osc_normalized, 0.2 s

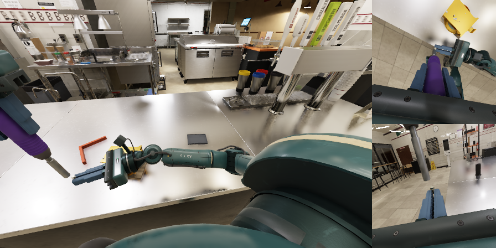R 420 100 186, 18 98 0, 98 -18 0, 4. L 416 112 379, 0 0 -100, -17 -99 0, 30. Base. Head -34 38. Camera 101 -48 525, 65 -44 -62, -56 -83 0

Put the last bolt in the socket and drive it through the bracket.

[0.000, 0.000, 0.000, 0.000, 0.000, 0.000, 0.89, 0.012, -0.022, -0.022, 0.000, 0.000, 0.000, 0.73, 0.000, 0.000, 0.000, 0.000, 0.000]
